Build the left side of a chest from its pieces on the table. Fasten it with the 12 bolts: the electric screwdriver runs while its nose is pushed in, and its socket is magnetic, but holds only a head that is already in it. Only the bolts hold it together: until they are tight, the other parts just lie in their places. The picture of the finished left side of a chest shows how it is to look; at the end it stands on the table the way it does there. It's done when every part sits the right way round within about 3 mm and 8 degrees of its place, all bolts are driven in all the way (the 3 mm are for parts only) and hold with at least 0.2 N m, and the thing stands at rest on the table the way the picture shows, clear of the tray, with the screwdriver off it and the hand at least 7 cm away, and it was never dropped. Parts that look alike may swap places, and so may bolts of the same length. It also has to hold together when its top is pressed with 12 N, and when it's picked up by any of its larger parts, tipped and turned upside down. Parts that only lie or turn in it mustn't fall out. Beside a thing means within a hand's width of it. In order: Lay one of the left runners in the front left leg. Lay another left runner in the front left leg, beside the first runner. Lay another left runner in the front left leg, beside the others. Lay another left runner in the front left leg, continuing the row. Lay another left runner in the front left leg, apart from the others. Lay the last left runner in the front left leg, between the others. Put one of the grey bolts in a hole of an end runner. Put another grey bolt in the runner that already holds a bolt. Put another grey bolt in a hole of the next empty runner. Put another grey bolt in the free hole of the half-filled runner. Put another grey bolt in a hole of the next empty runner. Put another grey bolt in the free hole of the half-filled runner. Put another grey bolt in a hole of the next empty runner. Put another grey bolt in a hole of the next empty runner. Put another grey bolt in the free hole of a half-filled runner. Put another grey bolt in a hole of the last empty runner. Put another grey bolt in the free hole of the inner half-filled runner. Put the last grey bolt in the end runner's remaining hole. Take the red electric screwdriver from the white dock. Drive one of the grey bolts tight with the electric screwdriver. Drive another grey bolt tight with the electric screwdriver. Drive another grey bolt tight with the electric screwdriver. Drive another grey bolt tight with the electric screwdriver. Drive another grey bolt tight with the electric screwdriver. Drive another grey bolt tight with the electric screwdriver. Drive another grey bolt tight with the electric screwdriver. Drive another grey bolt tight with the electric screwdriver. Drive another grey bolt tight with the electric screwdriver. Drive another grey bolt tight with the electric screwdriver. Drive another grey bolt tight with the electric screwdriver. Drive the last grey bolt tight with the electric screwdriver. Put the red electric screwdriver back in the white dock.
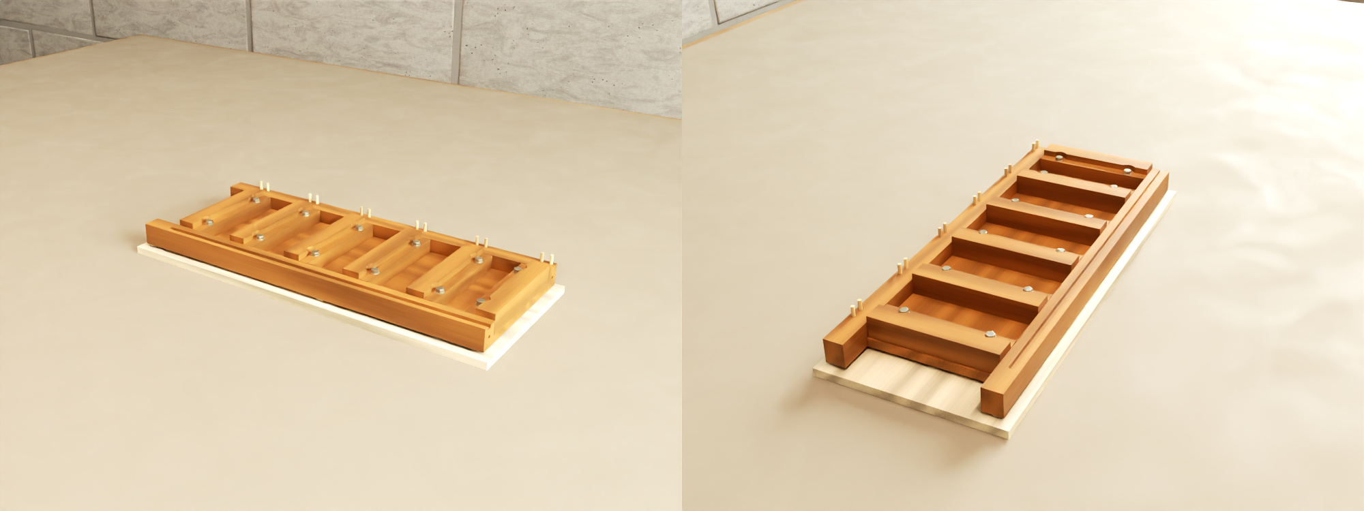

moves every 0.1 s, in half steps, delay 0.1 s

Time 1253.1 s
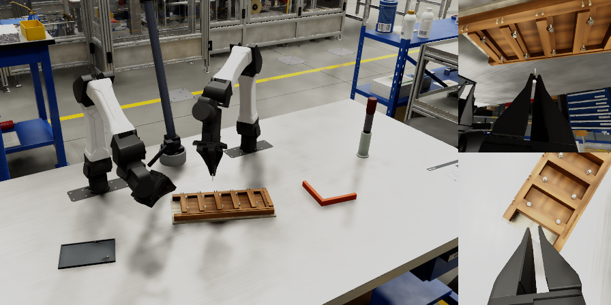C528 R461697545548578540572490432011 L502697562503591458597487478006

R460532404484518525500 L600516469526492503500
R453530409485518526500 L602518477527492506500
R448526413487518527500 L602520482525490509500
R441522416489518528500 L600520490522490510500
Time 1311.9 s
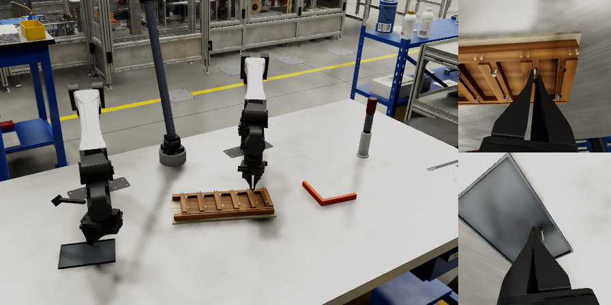C528 R409716507503600505517495598000 L527710570501599488599497488006

R499484497 L499506493
L502506497500500500500
L502506501498500499500
R499492497 L500508504
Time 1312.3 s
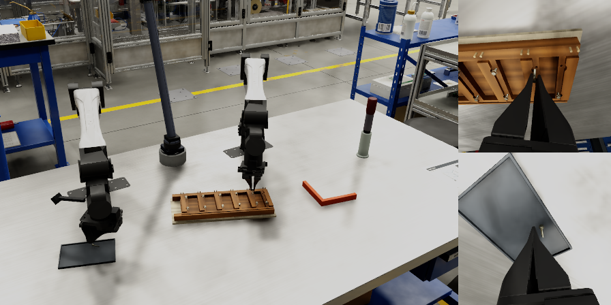C528 R409715507503600505517494598000 L527710570501599488599497488006

L502508508
L504510509
L500510512
hold
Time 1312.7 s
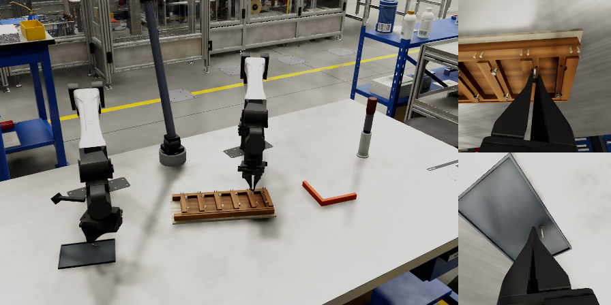C528 R409715507503600505517494598000 L527710570501599486599497488006

hold
L503508511504500500500
hold
hold
hold
L501508510
hold
L503508511
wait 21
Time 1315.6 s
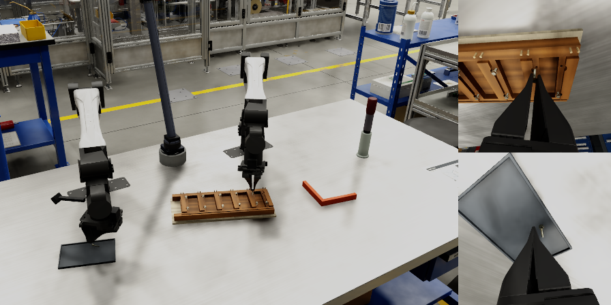C528 R409715507503600505517495598000 L527710570501599485599497488006

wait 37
R500494500498494499514 L502506508
R504494505498486499506 L504504505
R506496510501474498500 L504502505
R513494514501458498500 L508502507504500500500
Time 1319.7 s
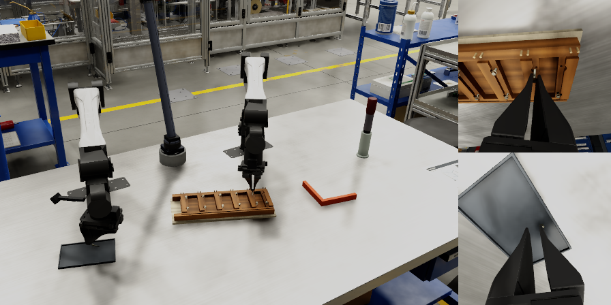C528 R409715507503600504513495599007 L528710570501599486599497488006

R517490514499446497508 L507502508504500500500
R519488515499440497500 L506502510
R515490513499446497500 L502502513
R514494512499460497500
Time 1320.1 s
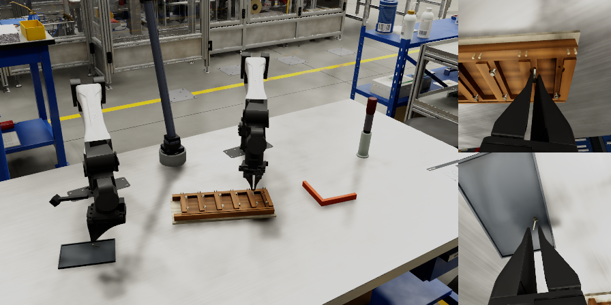C528 R412713510503600505474496597010 L528710570501599486599498488006

R508496509501474498500 L501502514503500499500
L503502515
R502498505500496500504 L503502515
L498500515
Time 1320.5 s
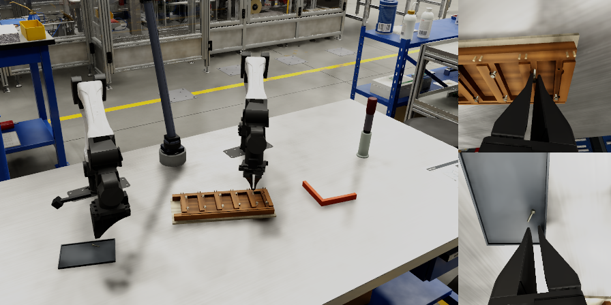C528 R414713510503600505460496592011 L528710571501599486599498488006

R502498505501498498497
hold
L501502510
R502498501500500500500 L501504507505500498500
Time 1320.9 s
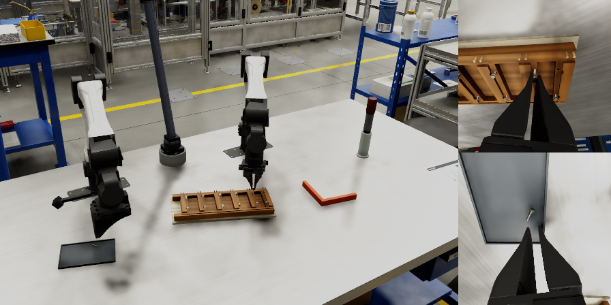C528 R414713511503600506460496591011 L528710572501599486599498488006

R501498503 L501504503
L500504500
L501506498
L502506497
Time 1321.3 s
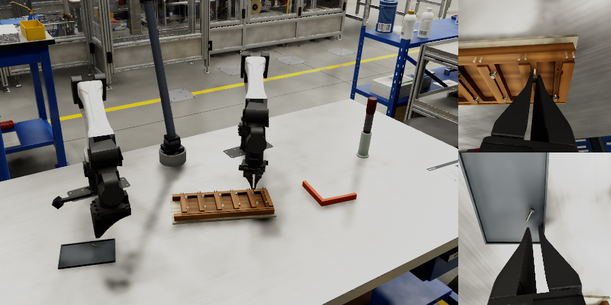C528 R414712511503600505460496591011 L528710572501599487599498488006

L500506496503500499500
L499506493
L499506493
L500504491
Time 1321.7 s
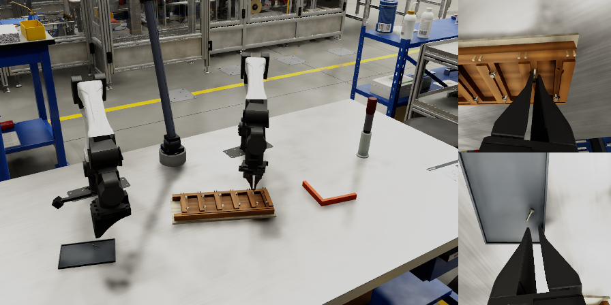C528 R414713511503600506460496591011 L528710571501599488599498488006

hold
L500500491
hold
L501500494
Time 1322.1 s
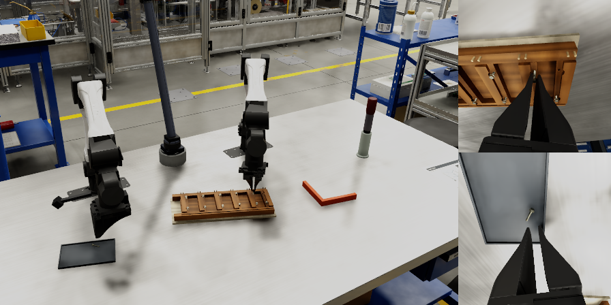C528 R414713511503600506460496591011 L528711571501599489599498488006

L502500497496500500500
L500502500
L499502502
L503500502
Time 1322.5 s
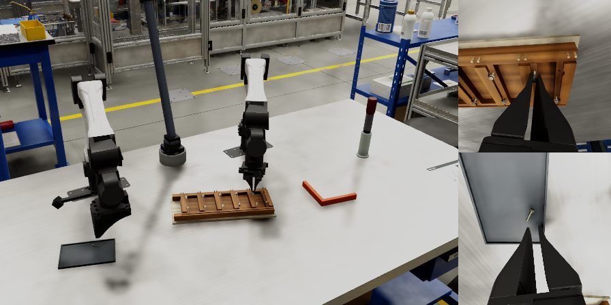C528 R414713511503600506460496591011 L528711571500599489599498488006

hold
hold
hold
hold
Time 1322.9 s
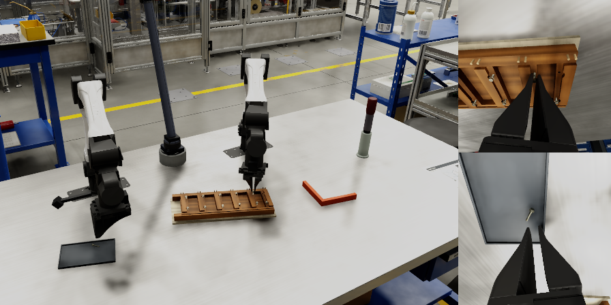C528 R414713511503600506460496591011 L528712571501599488599498488006

hold
hold
hold
hold
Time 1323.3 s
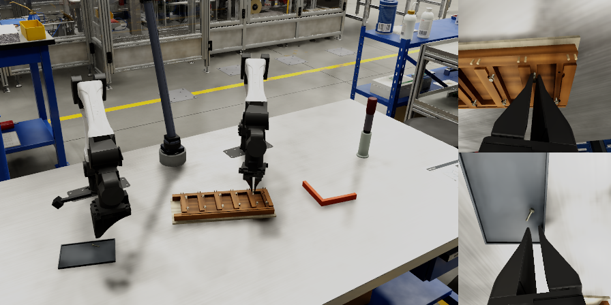C528 R414713511503600506460496591011 L528712571501599488599498488006

hold
hold
hold
hold
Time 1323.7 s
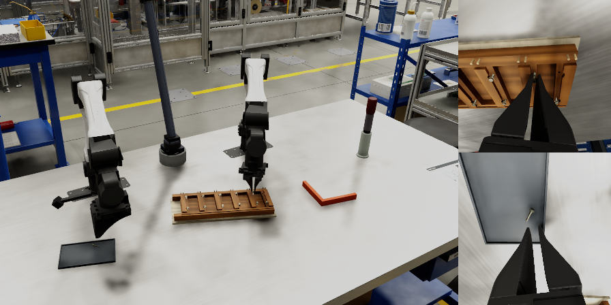C528 R414713511503600506460496591011 L528712571501599488599498488006

hold
hold
hold
hold
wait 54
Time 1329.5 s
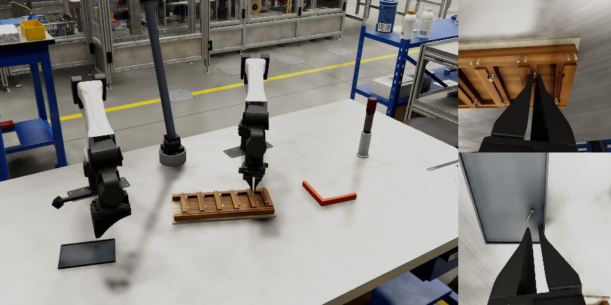C528 R414713511503600506460496591011 L528712571501599488599498488006

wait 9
R500500500500506500500 L500498500
R499500497502516501500 L500502500
R499500493502532501500 L500504500501500498500
R499500490501550503500 L498504499
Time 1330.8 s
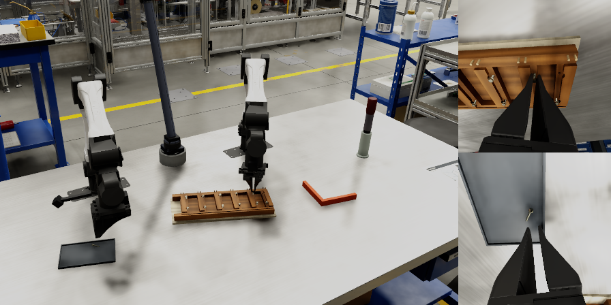C528 R414712510503600506470495595011 L528712571501599488599498488006

R499500490502562505500 L498504499500500500503
R503500490503566504500
R504498489501558503500 L498500499500502500504
R502498492501542503500 L498490499
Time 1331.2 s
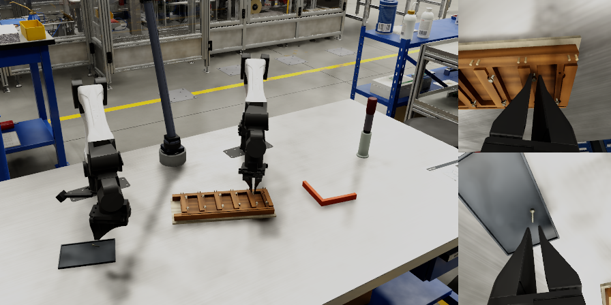C528 R414712509503600505511494599011 L528712571501599488599498488012

R500500496501526503500 L497478498498500499500
R499500497 L499464497
L499460497
L499462497
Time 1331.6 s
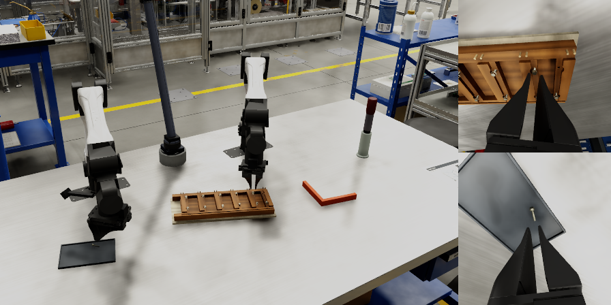C528 R414712508503600505522494597011 L528707571501599488599498488012

R498500499 L497472498498502499504
hold
L500490500500500500497
hold
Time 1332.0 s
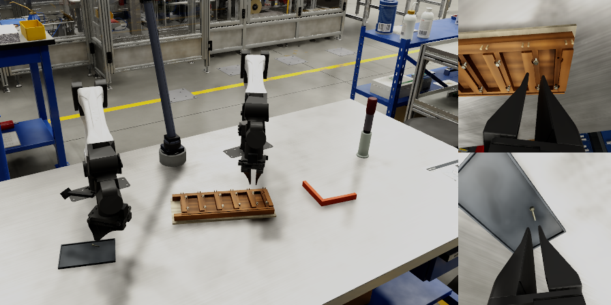C528 R414712508503600505522495597011 L528704571501599488599498488014

hold
hold
hold
hold
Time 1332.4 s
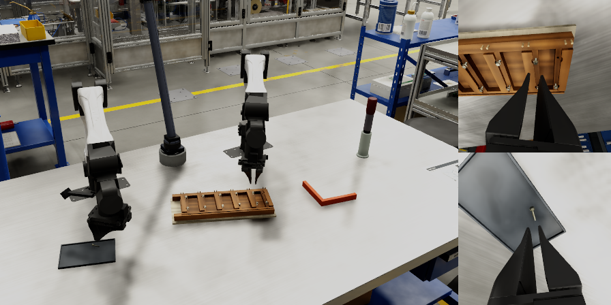C528 R414712508503600505522494597011 L527704571501599488599498488013

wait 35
R497502501
R497508501
R496516503
R495524504502502501500
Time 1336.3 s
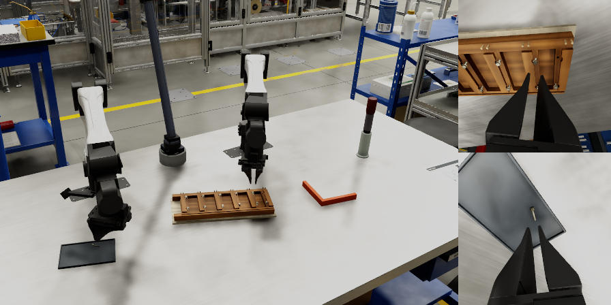C528 R414713508503600505522495597011 L527704571501599488599498488013

R494528506
R494528503
R495524502
R496520500
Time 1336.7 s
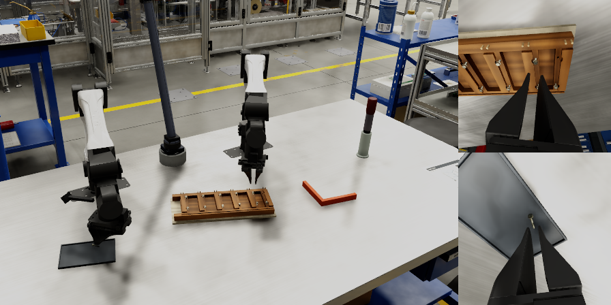C528 R414717508503600505523494597011 L527704571501599488599498488013

R497516501500500500497
R497514501500500500505
hold
R497510501502500501497
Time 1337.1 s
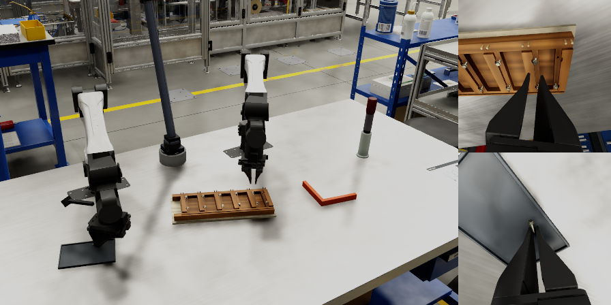C528 R413719508503600505523494597006 L527704571501599488599498488013

hold
hold
hold
hold
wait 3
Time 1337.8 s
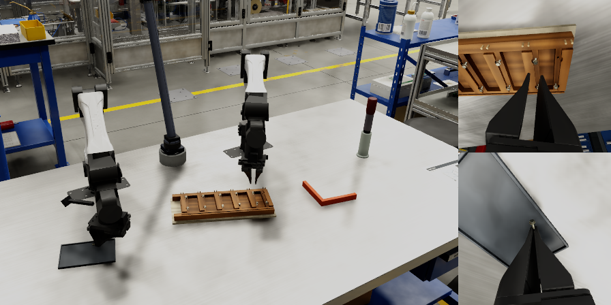C528 R413719509503600506523494597002 L527704571501599488599498488013

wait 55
R497506496 L497496498498500499500
R499496497498500499500 L489494499497502498500
R502486497 L482490499493502496500
R505472496498502499500 L469484501489504496500
R512462500497506496500 L460480502487506495500
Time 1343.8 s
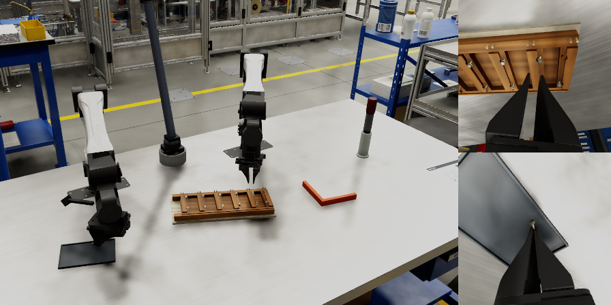C528 R414717509503600506523493597002 L524703571502599484599495486013

R530462517500516491500 L452478503485506494500
R550470537505528487500 L450478506485506494500
R568484559513540485500 L451476509484506496500
R578494574517548482500 L450476511484506496500
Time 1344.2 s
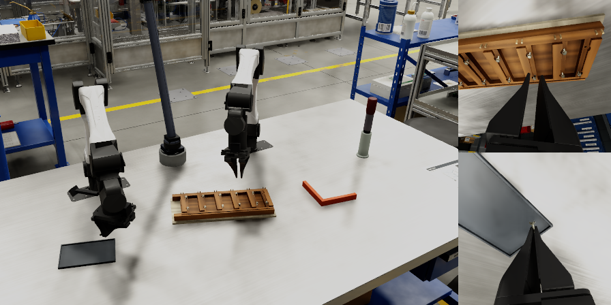C528 R422712515512599508539488591002 L514699572504597474598491482013

R577496583523552483500 L451474509484506496500
R575494586528552483500 L452476512483506497504
R572490584530552487500 L454476516482506499500
R569488585532550488500 L454478520482504499497
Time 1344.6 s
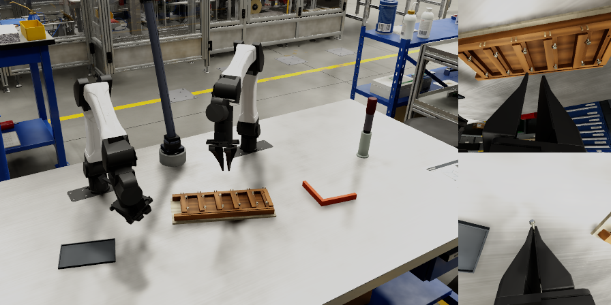C528 R437711532527594519566468568002 L505694574504593463597487478017

R567484584535550490500 L452478519482504499500
R567478584539548492500 L451478521484504500500
R566474583541548496500 L454478525483506502500
R560470580544544499500 L458480525483506502500
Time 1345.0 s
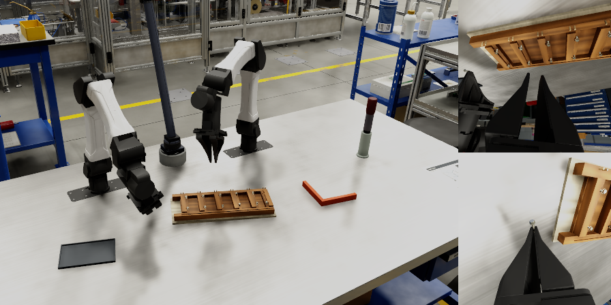C528 R451708548540586531581451532002 L495690578502588453596485476014

R553466578547542501500 L460480526484504505500
R547462575548540504500 L460478526484504505500
R542460572549540507500 L461478529483504506500
R539458570550536510500 L460478530483504506500
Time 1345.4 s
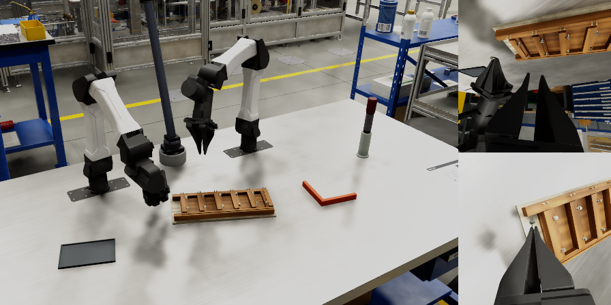C528 R460701563548575546586450491002 L487686583496582443595486473014

R532458566550534512500 L463480529484504507500
R528460564551530515500 L464482528484506507500
R523462557550528517500 L467486523486504508500
R518468549546522517500 L472494514489504508500
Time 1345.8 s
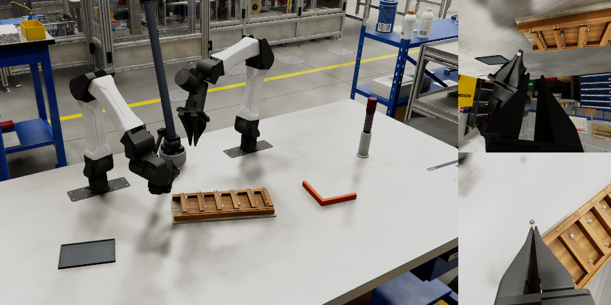C528 R466693575552562559585469458002 L480683588490576436595488471014

R513476535536516513500 L478510499
R508484523525510509500 L484524484
L488530473
L491530472
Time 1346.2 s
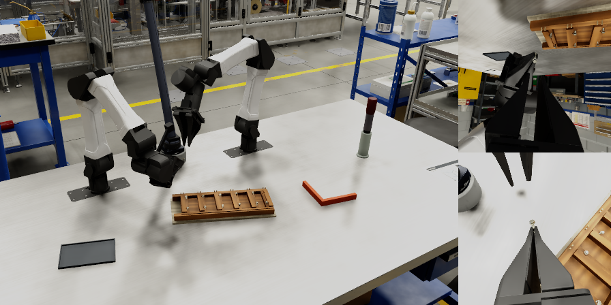C528 R467690580552554566583484447002 L476686586487574434595489470014

L497526477
L499518486
L499510493502502501500
hold
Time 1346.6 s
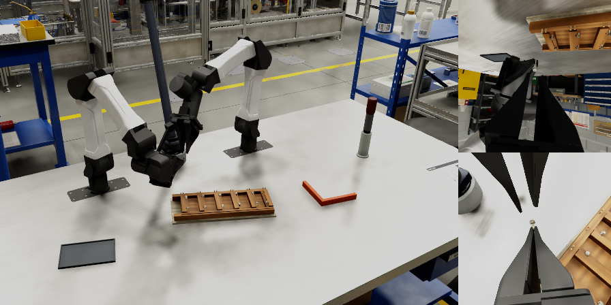C528 R467690580552554566583485447002 L475689583488574433595489471014

hold
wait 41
L499508497500500500500
L498512495
L498516492
